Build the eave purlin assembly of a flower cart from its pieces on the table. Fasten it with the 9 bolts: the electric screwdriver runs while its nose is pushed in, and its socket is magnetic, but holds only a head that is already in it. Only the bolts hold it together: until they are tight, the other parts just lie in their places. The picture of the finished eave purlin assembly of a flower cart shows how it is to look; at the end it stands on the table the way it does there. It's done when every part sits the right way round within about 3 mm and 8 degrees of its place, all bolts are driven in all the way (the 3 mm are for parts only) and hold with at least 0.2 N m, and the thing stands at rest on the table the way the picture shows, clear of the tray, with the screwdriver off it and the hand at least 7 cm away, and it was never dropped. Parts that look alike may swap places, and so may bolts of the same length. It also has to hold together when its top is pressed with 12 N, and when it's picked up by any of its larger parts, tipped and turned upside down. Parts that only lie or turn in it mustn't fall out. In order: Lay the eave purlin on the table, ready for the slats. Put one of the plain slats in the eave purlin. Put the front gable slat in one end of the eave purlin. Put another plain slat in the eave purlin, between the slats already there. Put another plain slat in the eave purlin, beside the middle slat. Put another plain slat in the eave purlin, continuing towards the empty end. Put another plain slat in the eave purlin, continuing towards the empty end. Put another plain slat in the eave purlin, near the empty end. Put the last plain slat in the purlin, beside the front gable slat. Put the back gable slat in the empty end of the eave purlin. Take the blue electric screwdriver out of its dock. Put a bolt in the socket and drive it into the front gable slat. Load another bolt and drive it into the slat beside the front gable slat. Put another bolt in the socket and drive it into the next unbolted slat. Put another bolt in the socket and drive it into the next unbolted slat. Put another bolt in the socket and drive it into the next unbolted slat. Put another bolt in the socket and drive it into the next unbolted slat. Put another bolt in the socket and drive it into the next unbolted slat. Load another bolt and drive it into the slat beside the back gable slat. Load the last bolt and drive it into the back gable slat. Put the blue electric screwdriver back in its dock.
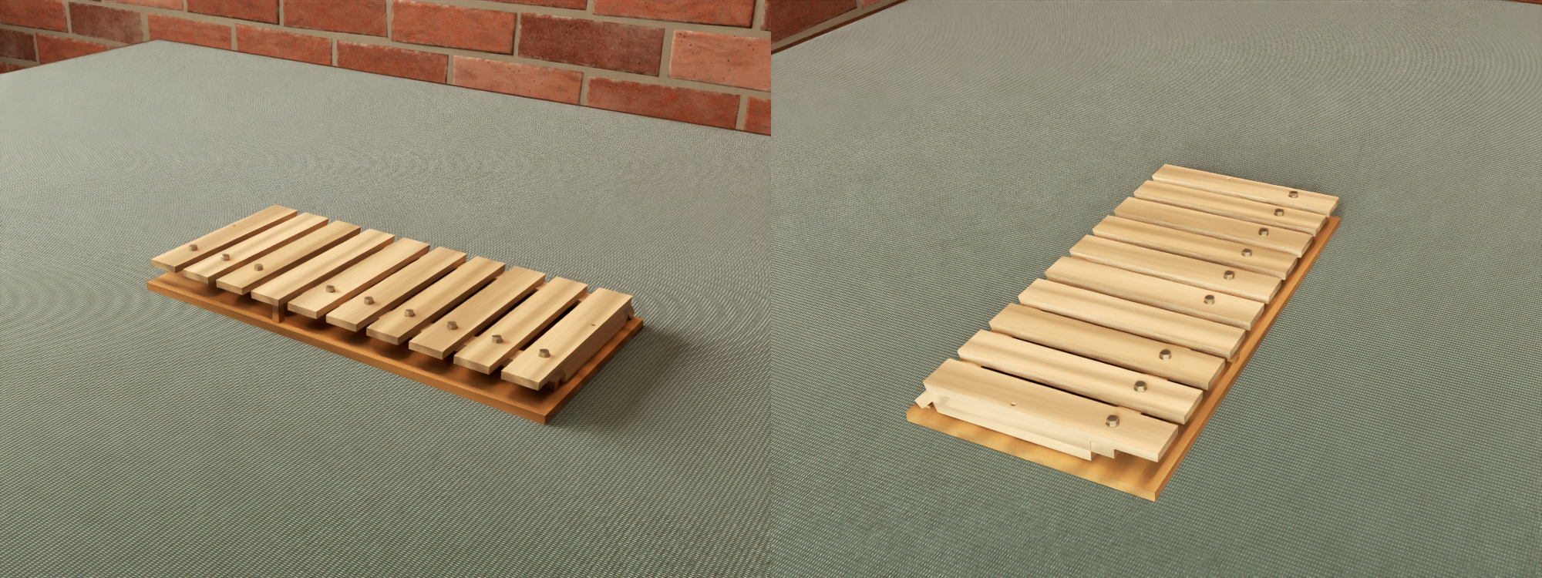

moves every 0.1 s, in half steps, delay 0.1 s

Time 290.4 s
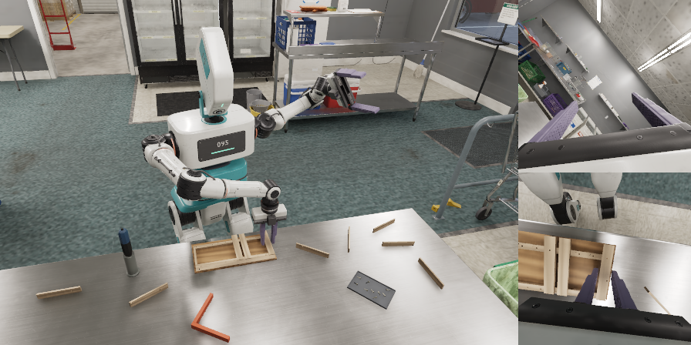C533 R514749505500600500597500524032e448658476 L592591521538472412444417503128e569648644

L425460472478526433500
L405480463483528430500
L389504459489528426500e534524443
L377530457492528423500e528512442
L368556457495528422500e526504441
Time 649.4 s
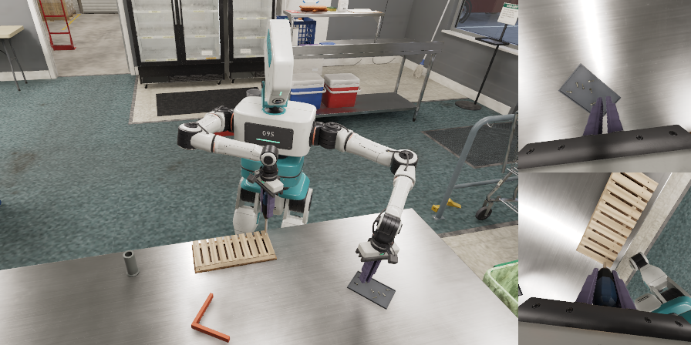C533 R512719514500600500445500583031e439642530 L602742454492600501404492474009e637659519

L532526498499484488500
L514522500
L504516500
L500512500498500500500
hold
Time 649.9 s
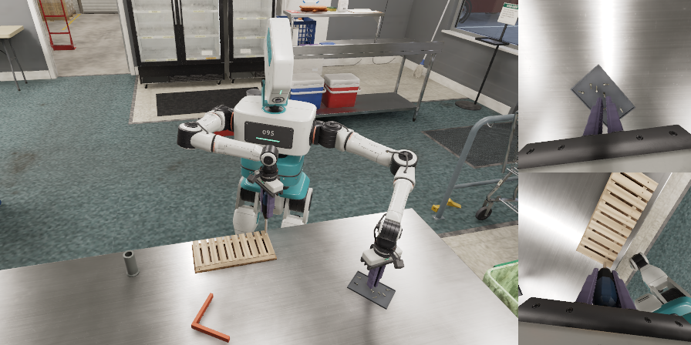C533 R512719514500600500445500583031e439641530 L608748453499600501407499464009e636659519

L500502500
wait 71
L500504500
R498500500 L498508500
R498502500 L498512502
L500514502
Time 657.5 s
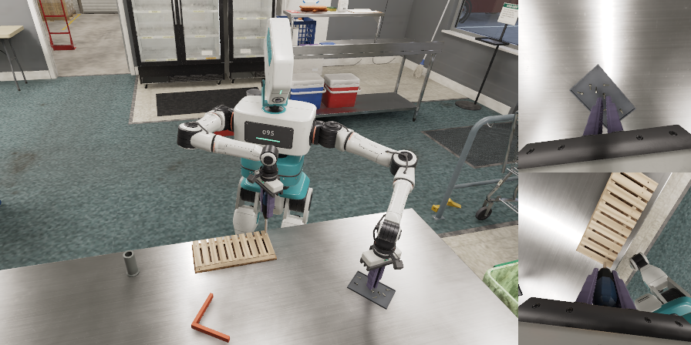C533 R512719514500600500445500583031e439641530 L607749453499600500407499464009e636659519

R500502500 L500514500
R500502500 L500514500
R500504500 L500512500
R500504502 L500508500500500500491
hold
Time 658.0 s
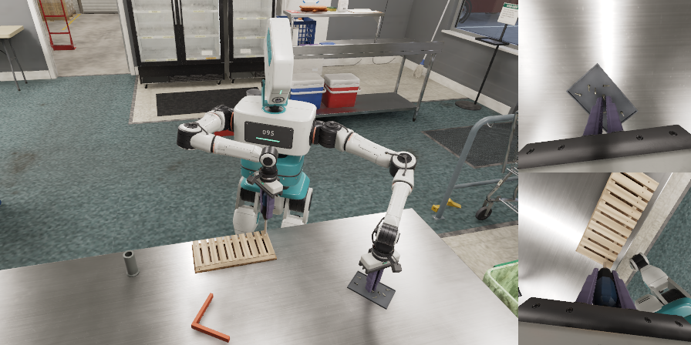C533 R512720514500600500445500583031e439642530 L607753453499600500407499464009e636660518

R500500500
hold
hold
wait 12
L500504500
R500502500 L500496502
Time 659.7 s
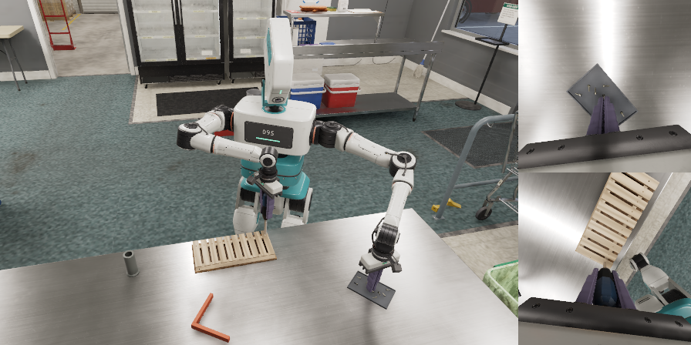C533 R512720514500600499445501583031e439642530 L607753453499600500407499464002e635660518

R502504500 L498488502500502502500
R502506500 L487474504500510504500
R500508500 L476464511501518508500
R500508500 L457458519502532514500
R500512500 L440458527502544518500
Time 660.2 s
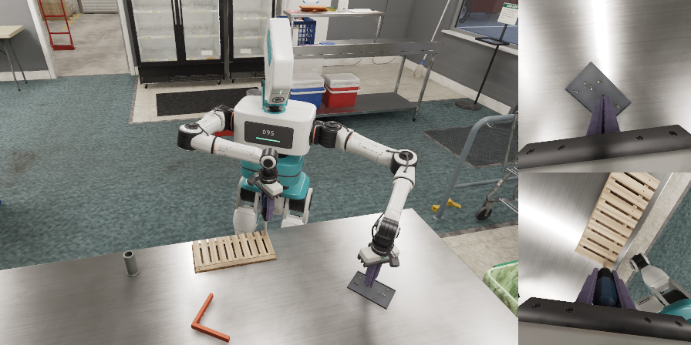C533 R512722514500600499445500583031e439643530 L604747455494600500404494474002e637659520

L427466535501552522500
R500508500 L418472540499556526500
R500508500 L416480542496558530500
L414484542492558529500
R500508502 L412488542490558531500
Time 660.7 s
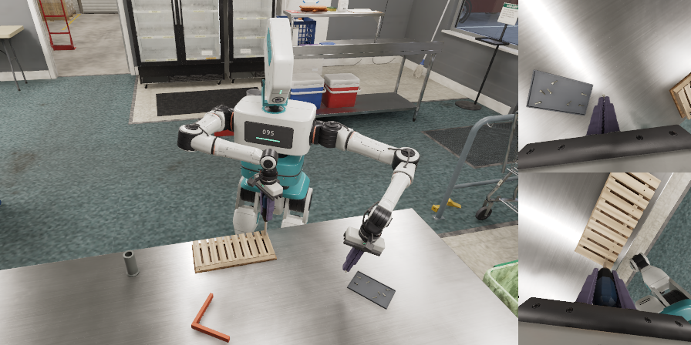C533 R512723514500600500445500583031e439643530 L583739465473596507407472525002e640658523

L410490541488558531500
R500508500 L410492541484556532500e498502498
R500508500 L412490542482554532500
L414490542480552534500
R500510500 L414492542478552536500
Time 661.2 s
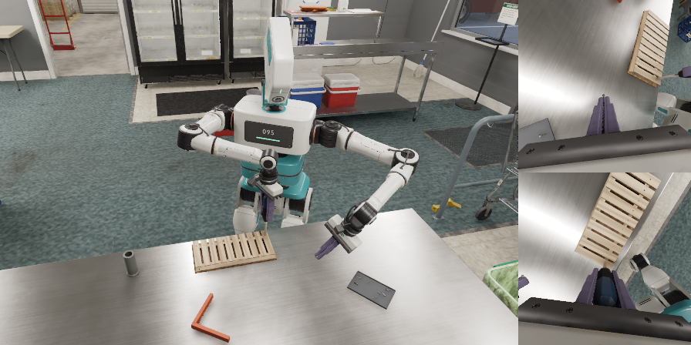C533 R512723514500600499445500583031e439643530 L558736477452587513444458572002e639660523

L414492542476550535500
L414492542472548535500
L414496542469546537500
L416502540467544536500e486522484
L421510539468540534500
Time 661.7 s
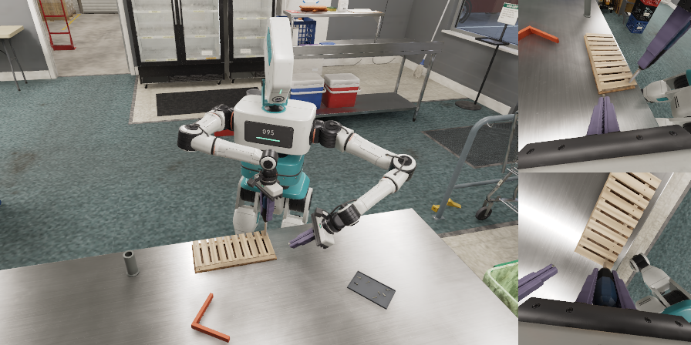C533 R512723514500600500445500583031e439643530 L534734488433571519497471596002e637665521

L427516535470536533500
R500508500 L438522529475528527500
L449528522481520520500
L464530514488512513500
L479532507
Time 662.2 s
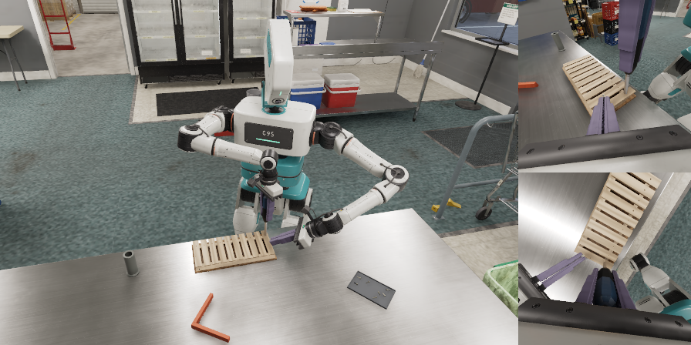C533 R512723514500600500445500583031e439644530 L517740497423559524528497596002e631674516

R500508500 L489526505
L494520503
L498514500498500500500
R500508500 L500510500
hold
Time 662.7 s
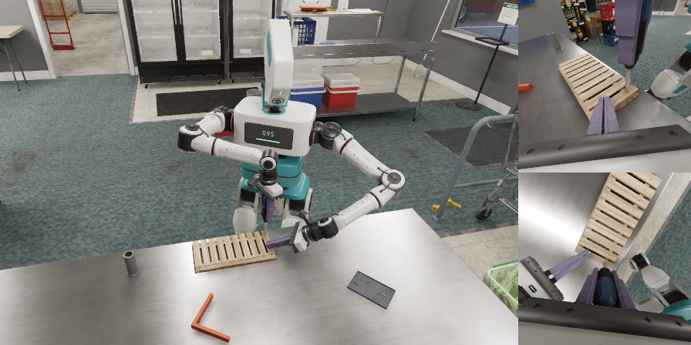C533 R512723514500600500445500583031e439644530 L514745497422558524529499596002e629678515

hold
R500508500
hold
R500508500
hold
